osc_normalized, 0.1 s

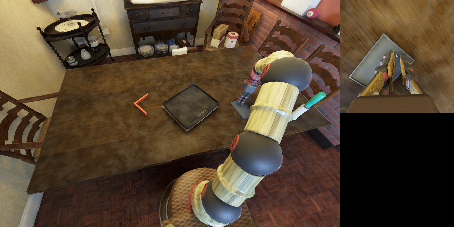R 547 -449 790, 0 0 -100, 80 -60 0, 12. Base. Camera 47 170 1528, 56 -13 -82, -22 -97 0

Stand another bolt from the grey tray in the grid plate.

[0.001, 0.000, -0.015, 0.000, 0.000, 0.000, 0.81, 0.000, 0.000, 0.000]
